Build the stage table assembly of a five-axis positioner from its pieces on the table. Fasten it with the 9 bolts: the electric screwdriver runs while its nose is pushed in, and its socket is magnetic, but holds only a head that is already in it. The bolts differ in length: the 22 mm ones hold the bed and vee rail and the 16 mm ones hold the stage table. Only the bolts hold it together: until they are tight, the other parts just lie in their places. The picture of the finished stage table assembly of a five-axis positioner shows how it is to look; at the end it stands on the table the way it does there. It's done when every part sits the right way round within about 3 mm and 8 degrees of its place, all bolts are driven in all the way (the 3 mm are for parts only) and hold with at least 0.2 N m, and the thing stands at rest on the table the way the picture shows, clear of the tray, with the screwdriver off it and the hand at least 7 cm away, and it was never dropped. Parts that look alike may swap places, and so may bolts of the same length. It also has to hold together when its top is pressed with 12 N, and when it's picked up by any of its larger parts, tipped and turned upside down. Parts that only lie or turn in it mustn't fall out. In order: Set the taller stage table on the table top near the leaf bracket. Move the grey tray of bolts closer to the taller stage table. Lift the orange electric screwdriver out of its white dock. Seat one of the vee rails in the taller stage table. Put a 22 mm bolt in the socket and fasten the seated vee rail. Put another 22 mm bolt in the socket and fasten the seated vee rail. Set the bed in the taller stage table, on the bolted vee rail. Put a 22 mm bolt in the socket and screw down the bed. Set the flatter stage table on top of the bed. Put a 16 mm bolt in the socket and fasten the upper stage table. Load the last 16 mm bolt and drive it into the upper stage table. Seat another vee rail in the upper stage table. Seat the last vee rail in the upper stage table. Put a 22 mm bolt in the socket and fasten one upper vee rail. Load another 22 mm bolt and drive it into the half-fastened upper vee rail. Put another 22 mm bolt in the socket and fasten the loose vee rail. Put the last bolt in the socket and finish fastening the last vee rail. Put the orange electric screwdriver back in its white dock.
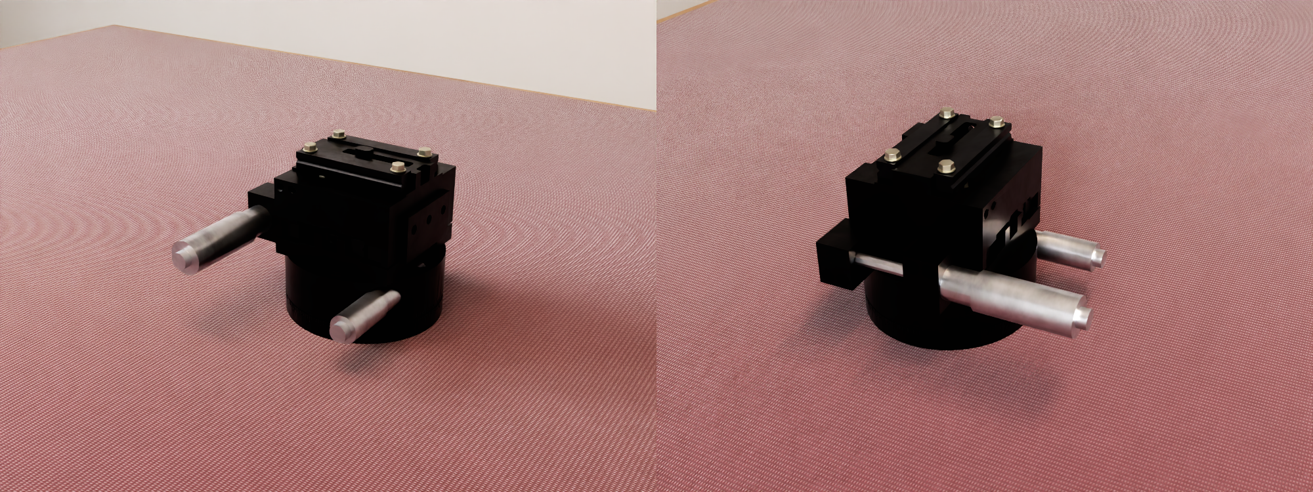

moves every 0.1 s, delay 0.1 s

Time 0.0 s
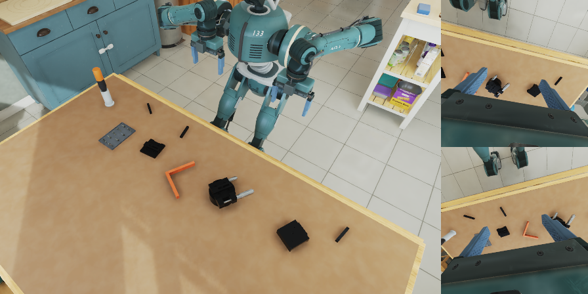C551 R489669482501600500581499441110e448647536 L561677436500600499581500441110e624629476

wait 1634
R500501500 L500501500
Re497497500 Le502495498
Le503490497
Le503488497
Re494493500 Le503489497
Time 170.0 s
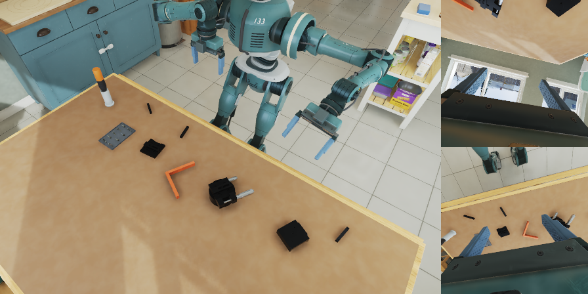C551 R489669482501600500581499441110e444640536 L560673385436541436571500429110e644663475

L471482474465504509500e482544487
L469480479460503503500e477537486
L468476486456502497500
L469477493455501491500
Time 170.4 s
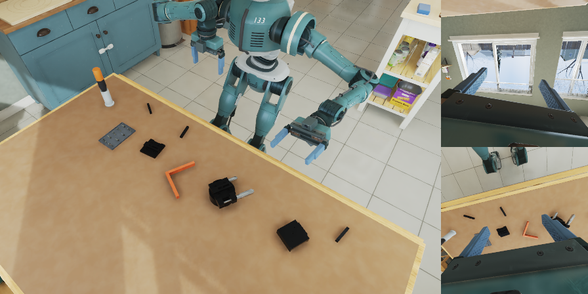C551 R489669482501600500581499441110e444640536 L549666376430502429568470433110e637677470

L470480499455501487500
L470483505454500483500e481505487
L470487511454500481500
L468494516455501479500e483503490
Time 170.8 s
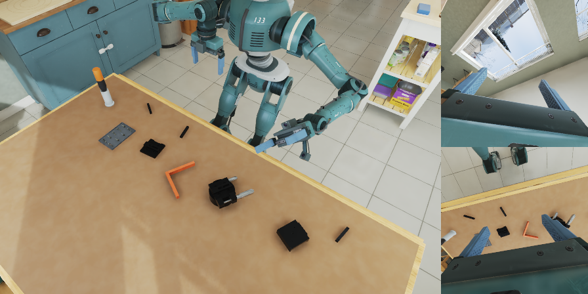C551 R489669482501600500581499441110e444640536 L535657376426472439554421472110e628683464

L467499521455502477500
L464508525455504476500
L464514528455506476500
L465523531456509476500
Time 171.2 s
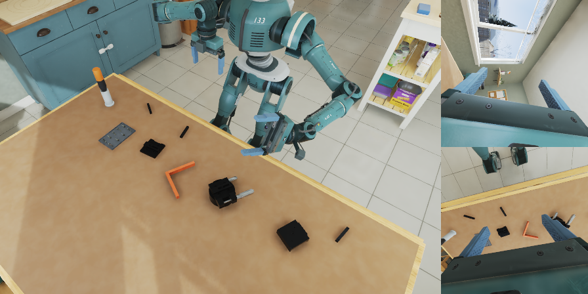C551 R489669482501600500581499441110e444640536 L518659387410468470518410540110e619683458

L468530531457511475500
L473537530458512475500
L479543527460514475500
L485549524461516474500
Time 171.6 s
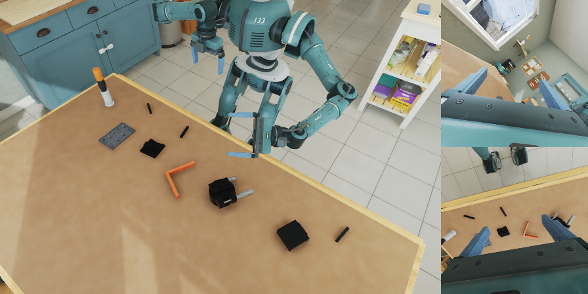C551 R489669482501600500581499441110e444641536 L507672399400491497503442581110e614680456

L493551519463517474500
L501552514466518474500
L510551508469519474500
L517548502472519474500e488485494
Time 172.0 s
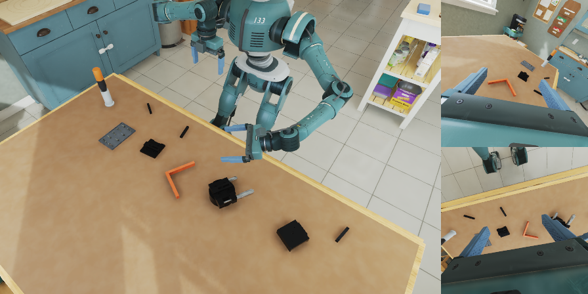C551 R489669482501600500581499441110e444641536 L505694406407534516514490599110e608677453

L523544497475518474500
L528538493477517474500
L533532489479516474500
L536526486482515475500
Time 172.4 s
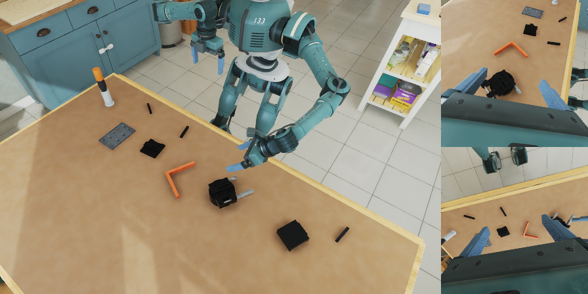C551 R489669482501600500581499441110e444641536 L515712405433572519541515590110e603671450

L536520484485514476500
L536514484487512478500
L535508484489510480500
L533504485491509481500
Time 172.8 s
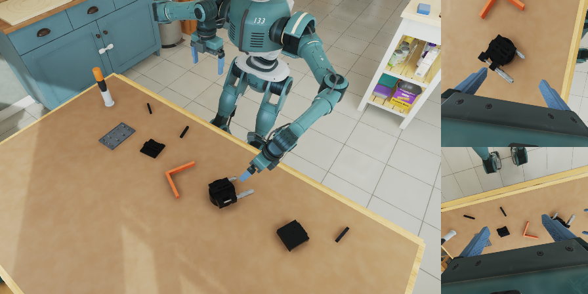C551 R489669482501600500581499441110e444641536 L533720397469595509566514574110e599665449

L529501486493508483500
L526499487494506485500
L523498489495504487500
L518496491496504490500
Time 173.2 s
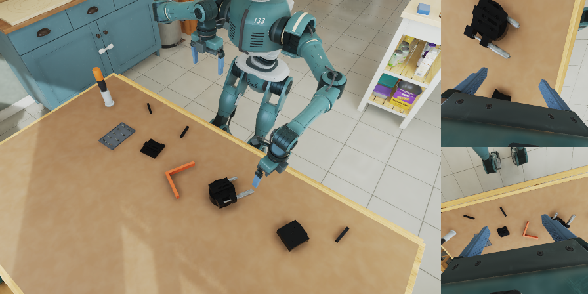C551 R489669482501600500581499441110e444641536 L544720392490599503574505567110e597663448

L514497494497503492500
L509498496498502495500
L504499498
L501500499500500499500
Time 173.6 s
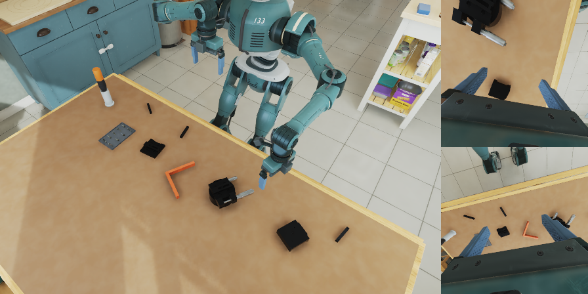C551 R489669482501600500581499441110e444641536 L549719390500600499577500564110e596661448

L500500500
hold
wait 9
L500501500
L501508500
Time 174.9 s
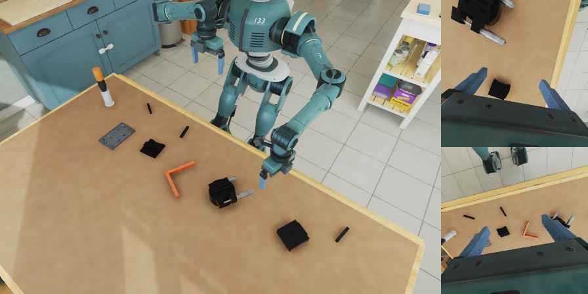C551 R489669482501600500581499441110e444641536 L549719390501600500577500564110e596661448

L501516500499500500495
L501521500
L500523500500500500497
L499520501
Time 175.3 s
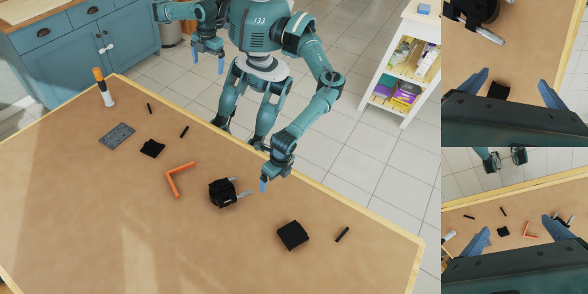C551 R489669482501600500581499441110e444641536 L550726390501600499577500564103e596663448

L499514501
L500509500
L500507499
L499505500
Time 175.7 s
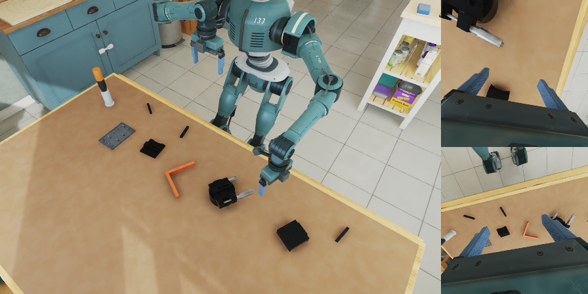C551 R489669482501600500581499441110e444641536 L549732390501600499577500564103e595666448

hold
hold
L500500500
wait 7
B500500493
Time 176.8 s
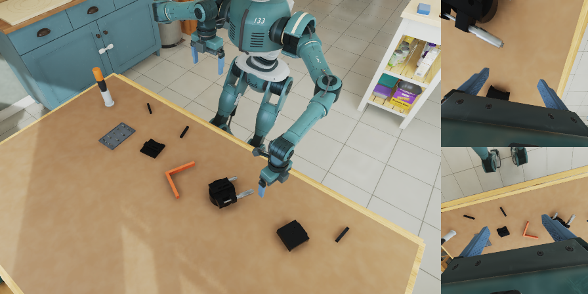C551 R489669482501600500581499441110e444641536 L549733390501600499577500564103e595667448

B500501478
B500501461
B500501447
B500501441
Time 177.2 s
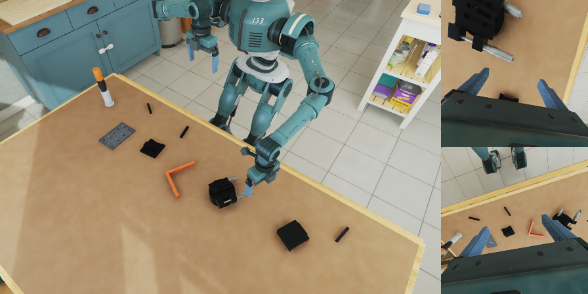C551 R480669489501600500574499433110e441641547 L531733390501600499583500556103e582667444

B500501442
B500501451
B500501466
B500501485
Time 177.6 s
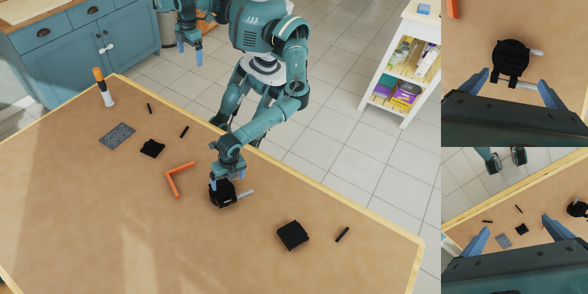C551 R470669499501600500564499423110e439641560 L506733394501600499590500543103e566667440

hold
hold
hold
hold
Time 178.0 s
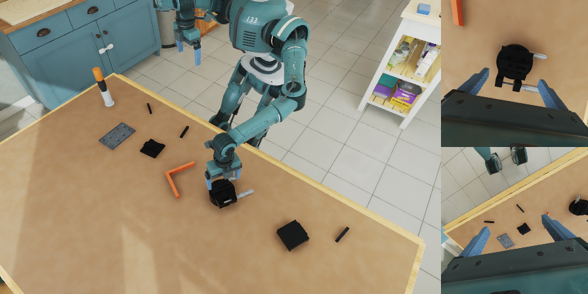C551 R469669499501600500563499422110e439641563 L504733394501600499591500542103e563667439

hold
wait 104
L500502500
L500509501
L499517501
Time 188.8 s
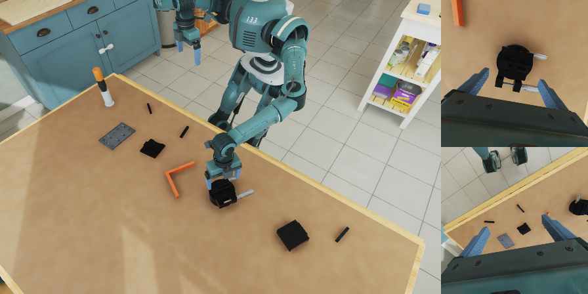C551 R469669499501600500563499422110e439641563 L504734395501600499591500542103e563668439

L498522501
L498524501
L499521500
L499516500
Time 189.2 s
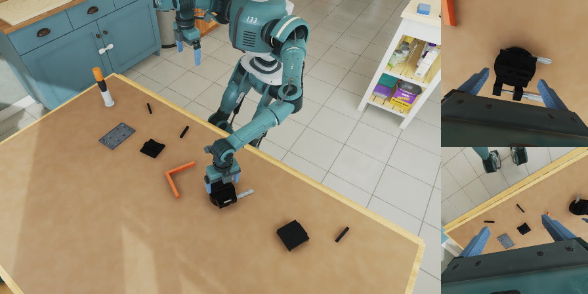C551 R469669499501600500563499422110e439641563 L504742395501600499591500542103e561671440

L500511500
L500508500
L500505500
L500503500
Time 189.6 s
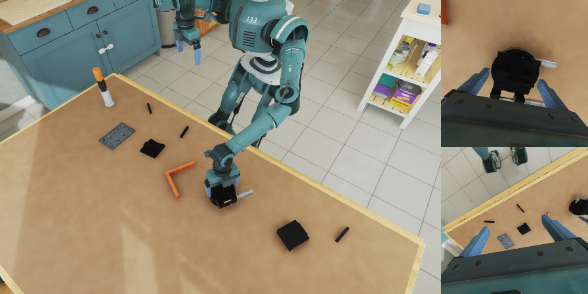C551 R469669499501600500563499422110e439641563 L503748395501600499591500542103e559674441

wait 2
L500500500500500500460
L500500500500500500460
L500500500500500500460
hold
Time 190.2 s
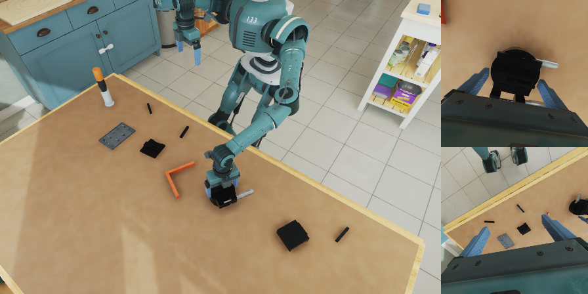C551 R469669499501600500563499422110e439641563 L503749395501600499591500542103e559674441

L500500500500500500460
L500500500500500500460
L499500500500500500460
L499500500500500500490
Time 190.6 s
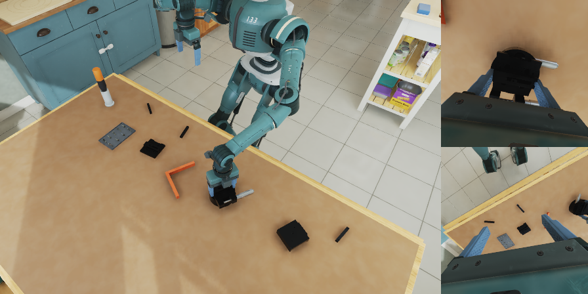C551 R469669499501600500563499422110e439641563 L504749395501600499591500542082e559674441

L499500500500500500490
L500500500500500500490
hold
hold
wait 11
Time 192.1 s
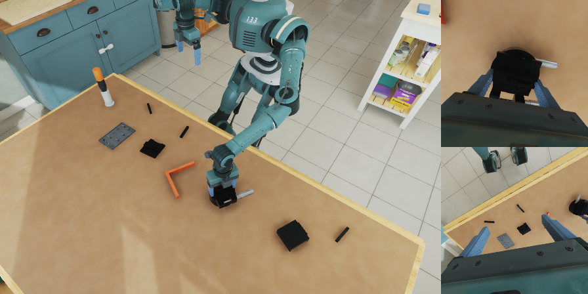C551 R469669499501600500563499422110e439641563 L504749395501600499591500542082e559674441

hold
hold
hold
hold
hold
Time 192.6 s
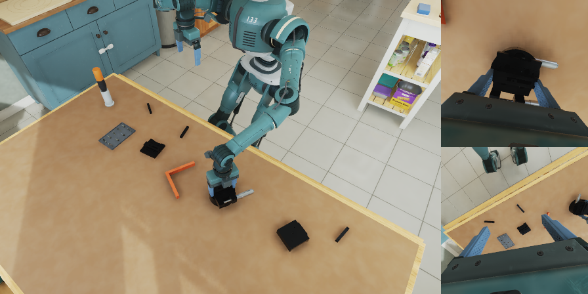C551 R469669499501600500563499422110e439641563 L504749395501600499591499542082e559674441

L499499500
L499493500
L499485503500501500500
L496481517500506500500
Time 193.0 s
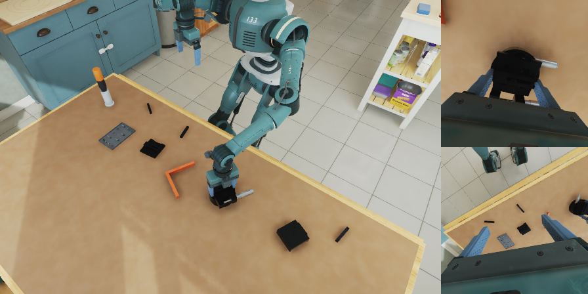C551 R469670499501600500563499422110e439641563 L504748395501600499591499542082e560673440

L493482534499511501500
L491484547500516501500
L491488550500517500500
L490490551500518500500
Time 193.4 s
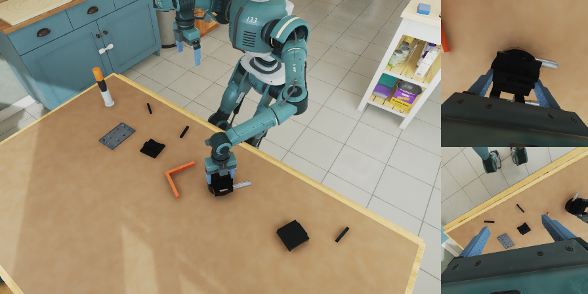C551 R469669499501600500563499422110e439641563 L501744408501600498596500528082e567671439

L489492551500518500500
L489491551501518500500
L489492553500518500500
L490493552500517500500e491497500
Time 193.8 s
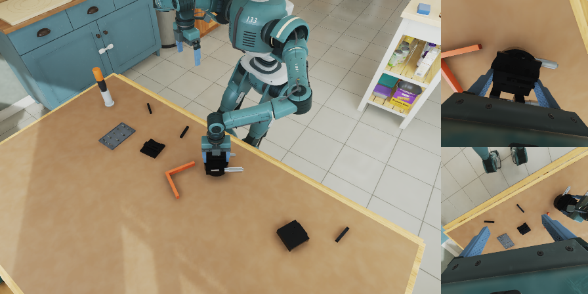C551 R469669499501600500563499422110e439641563 L497743430500600498600500501082e569670439

L491493551500517500500
L492494546501516500500
L492496539500513500500
L494498529500509500500
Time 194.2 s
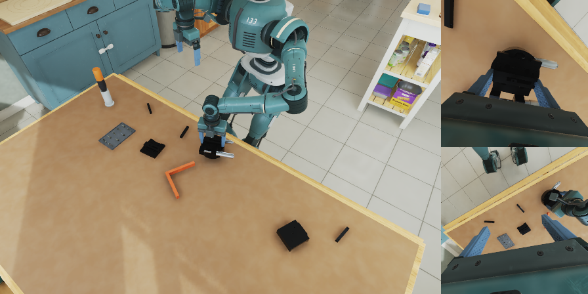C551 R469669499501600500563499422110e440641563 L492742454500600499596500473082e563670439

L496498519500507500500
L498499510
L500500504
L500500501
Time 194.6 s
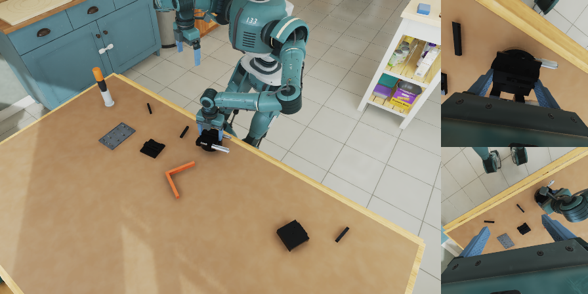C551 R469669499501600500563499422110e440641562 L491744461500600498594500465082e561671440

L500499500
L500497500500501500500
hold
hold
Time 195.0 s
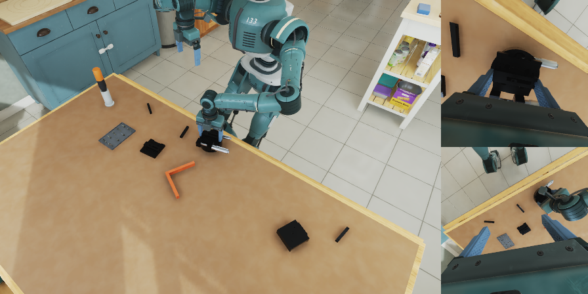C551 R469669499501600500563499422110e440641562 L491745461500600499593500464082e560672440

hold
hold
hold
L500495501
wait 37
L500499500
L500503500
L501504501
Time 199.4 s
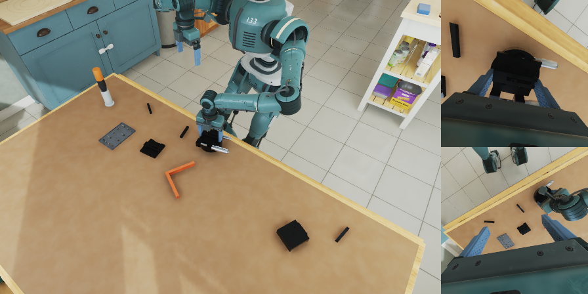C551 R469669499501600500563499422110e440641563 L491746460500600499593500464082e560673440

L501501501
L500499500
L500502500500500500518
hold
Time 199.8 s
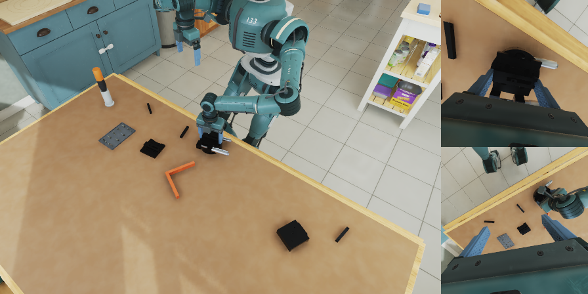C551 R469669499501600500563499422110e440641563 L491749460500600499593500464082e560673440

hold
hold
hold
hold
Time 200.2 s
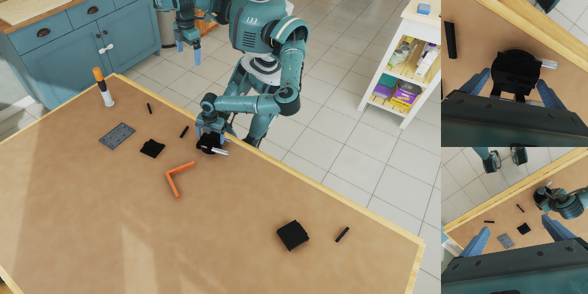C551 R469669499501600500563499422110e440641563 L490748461499600499593500464100e560673440

hold
hold
L500500500
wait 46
R498501502 L500499500
R487504512500502500500e490494517 L501492500e500493499
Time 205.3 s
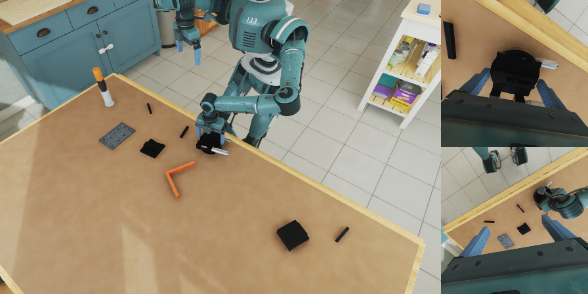C551 R469669499501600500563499422110e440641563 L491749461500600499593500464100e560674440

R474507523500504500500e483488534 L501483500
R466509531500505500500e482484544 L502476499500498500500
R463510533500505500500e484490546 L505473498500494500500
R461509533500505500500 L514475498500483500500
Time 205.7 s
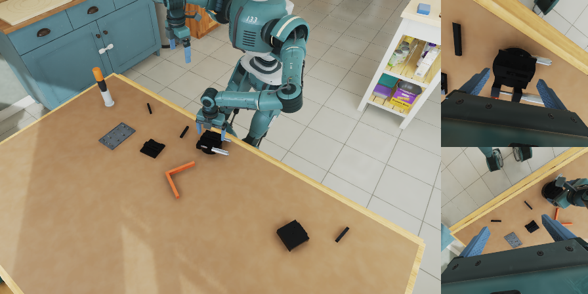C551 R457673510501600500558499419110e434637575 L491741460500600499594500467100e561670440

R460510534500505500500 L524479498500472500500
R461511535500506500500 L528483497500467500500
R462511535501506500500 L530486497500464499500
R462510535501506500500e495508539 L531487497500463499500
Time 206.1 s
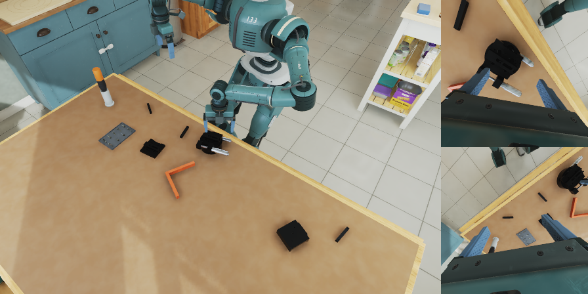C551 R438678526501600499550499414110e426641598 L503731459500600498599500515100e575666438

R461510536500505500500 L531487497500464500500
R460509537500505500500 L531488497501464500500
R460510536501506500500 L529489496501465500500
R461511534501506500500 L524490497500470500500
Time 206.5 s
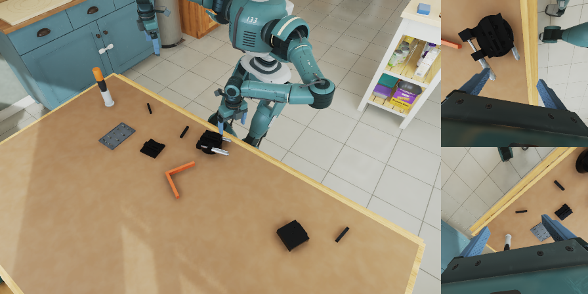C551 R423682540501600499544499410110e425645611 L515726458500600499581500559100e586664439

R461511532500505501500 L518492498500477499500
R461511532500505501500 L513494499500483499500
R461511533500506500500e505505522 L509496499500488500500
R461509535500506500500 L506497499500493500500e506496502
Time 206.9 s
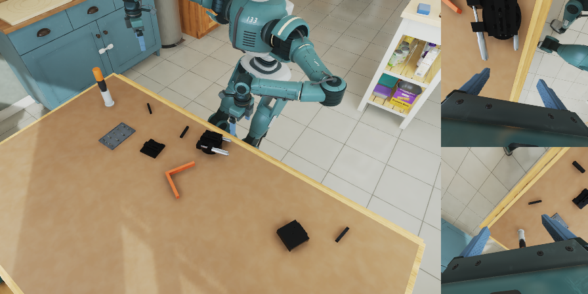C551 R404687556501600499536499407110e427650625 L523723457501600499556500583100e596663442

R461508536500506501500 L504499500500496499500
R461510536501505501500 L502500500500497500500
R461511536501505500500 L502501500500498500500
R461509535500506500500 L501500500500499500500
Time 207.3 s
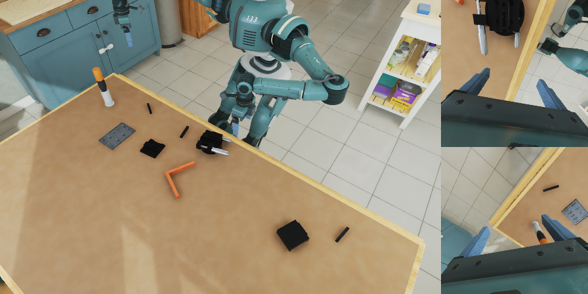C551 R389691570501600499529499404110e428651631 L524723457501600499552500586100e597662442

R461510535500506501500
R465510531500505501500
R471509525500504501500
R480506518500503500500
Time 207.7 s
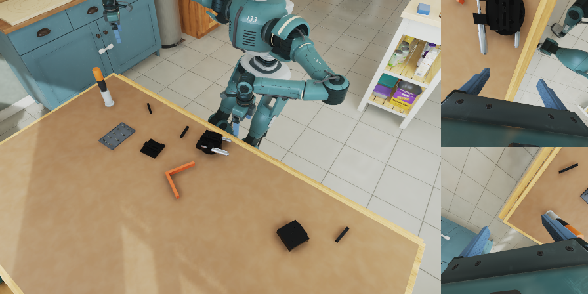C551 R371695586501600499520499402110e429653632 L524723457501600499551500586100e598662442

R486504512
R490502507501501501500
R493502505
R496501503500501501500
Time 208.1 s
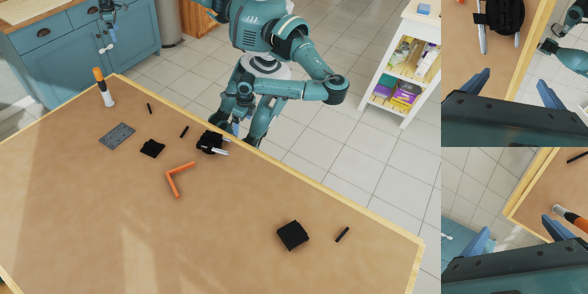C551 R367697589501600500518499402110e428653631 L524723457501600499551500586100e598662442

R498501502
hold
hold
hold
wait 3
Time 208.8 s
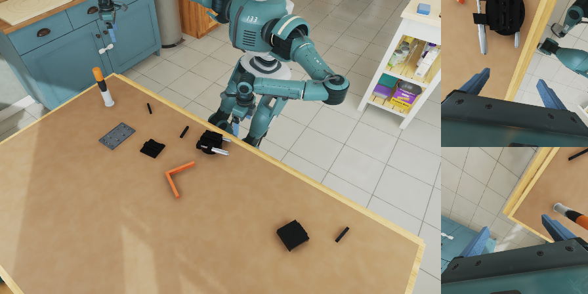C551 R366697590500600499518499402110e428654631 L524723457501600499551500586100e598662442

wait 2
B500500501
B500498507
B499495517
B499492528
B499489539
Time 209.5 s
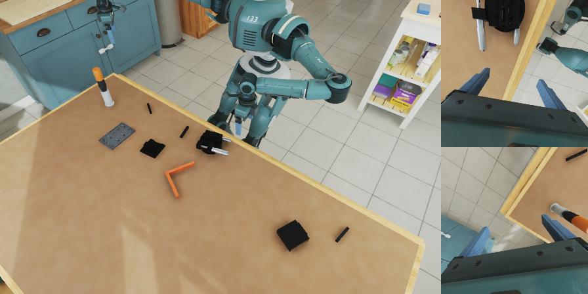C551 R364697583500600499522499403110e424654627 L528723458501600499547500588100e603662446

B499486549
B499483558
B498481565
B498480571
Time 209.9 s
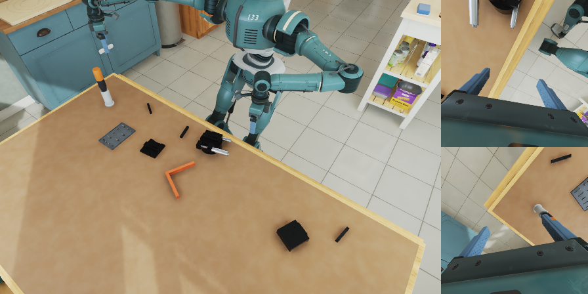C551 R360697558500600499539499408110e412654611 L543723462501600500532500595100e618662463

B499479575
B499478577
B499477578
B498478576
